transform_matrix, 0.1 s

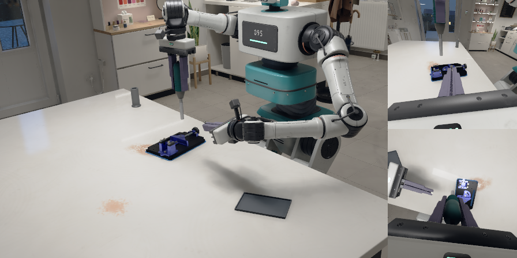R 495 -3 278, 0 0 -100, 26 -97 1, 35. L 450 91 143, 0 -97 -25, -98 -5 19, 3. Base. Camera 1173 1240 703, -46 -80 -38, -85 52 -6
right matrix: 0.965 0.262 0.004 0.495 0.262 -0.965 -0.004 -0.003 0.003 0.005 -1.000 0.278; gripper: 0.035
left matrix: 0.192 -0.981 0.000 0.450 -0.246 -0.048 -0.968 0.091 0.950 0.186 -0.250 0.143; gripper: 0.003
base: 0.000 0.000 0.000

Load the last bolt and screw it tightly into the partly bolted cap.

right matrix: 0.965 0.262 0.000 0.470 0.262 -0.965 -0.003 0.017 -0.001 0.003 -1.000 0.300; gripper: 0.025
left matrix: 0.049 -0.999 0.001 0.450 -0.161 -0.009 -0.987 0.064 0.986 0.048 -0.161 0.152; gripper: 0.000
